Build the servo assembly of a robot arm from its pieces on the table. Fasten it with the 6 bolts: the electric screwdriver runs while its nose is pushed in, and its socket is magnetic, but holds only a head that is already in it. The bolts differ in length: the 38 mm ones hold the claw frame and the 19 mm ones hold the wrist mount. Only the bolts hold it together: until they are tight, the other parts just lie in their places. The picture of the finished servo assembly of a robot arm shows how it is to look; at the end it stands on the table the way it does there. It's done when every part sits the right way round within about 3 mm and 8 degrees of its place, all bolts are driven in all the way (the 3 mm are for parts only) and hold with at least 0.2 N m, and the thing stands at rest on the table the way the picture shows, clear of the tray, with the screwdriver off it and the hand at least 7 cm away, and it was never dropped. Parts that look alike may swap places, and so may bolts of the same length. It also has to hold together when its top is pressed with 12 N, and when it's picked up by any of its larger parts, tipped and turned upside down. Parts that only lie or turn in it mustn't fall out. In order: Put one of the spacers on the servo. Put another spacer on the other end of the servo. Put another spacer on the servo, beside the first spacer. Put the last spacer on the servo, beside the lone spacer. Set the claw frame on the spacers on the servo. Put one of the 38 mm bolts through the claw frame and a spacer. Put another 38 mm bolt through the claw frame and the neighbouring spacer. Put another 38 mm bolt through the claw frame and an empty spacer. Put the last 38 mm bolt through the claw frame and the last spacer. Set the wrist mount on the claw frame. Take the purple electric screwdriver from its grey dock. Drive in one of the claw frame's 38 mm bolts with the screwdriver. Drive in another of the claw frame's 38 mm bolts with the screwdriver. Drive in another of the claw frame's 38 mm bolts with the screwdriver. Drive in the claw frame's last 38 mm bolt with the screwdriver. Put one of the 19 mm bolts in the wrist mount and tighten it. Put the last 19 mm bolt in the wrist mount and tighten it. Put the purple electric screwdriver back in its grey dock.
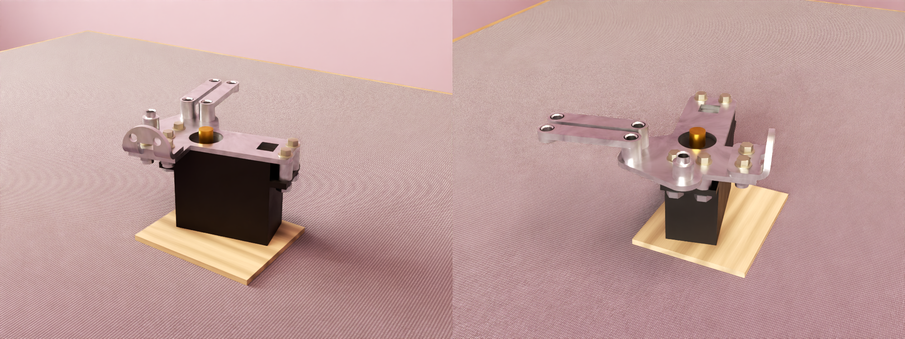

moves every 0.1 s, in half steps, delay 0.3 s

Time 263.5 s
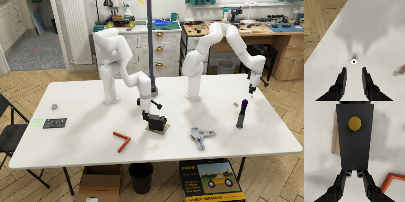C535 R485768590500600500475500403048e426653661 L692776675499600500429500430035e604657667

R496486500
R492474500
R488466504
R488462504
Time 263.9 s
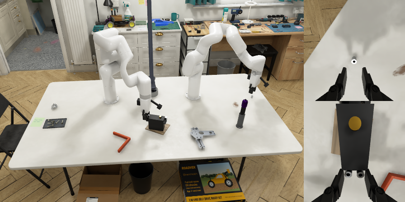C535 R485767590500600500475500403047e425653661 L692776675499600500429500430035e604657667

R488462502
R490472500
R496486500
hold
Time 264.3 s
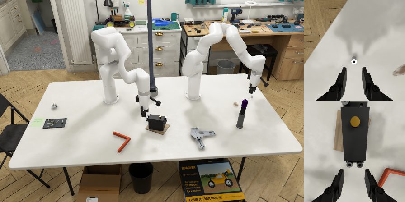C535 R483760591500600500475500403047e420651665 L692776675499600500429500430035e604657667

hold
hold
hold
hold
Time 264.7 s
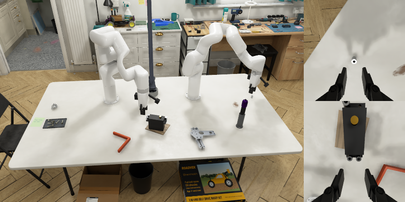C535 R482757591500600500475500403047e419651666 L692776675499600500429500430035e604657667

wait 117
L500510500
L502522500
L500530500
L502530502
L500530502
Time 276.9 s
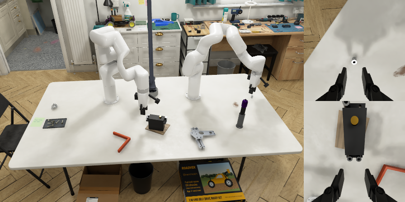C535 R482757591500600500475500403047e420651666 L692779675499600500429500430035e605658666

L500526498
L500516500
L500508500
hold
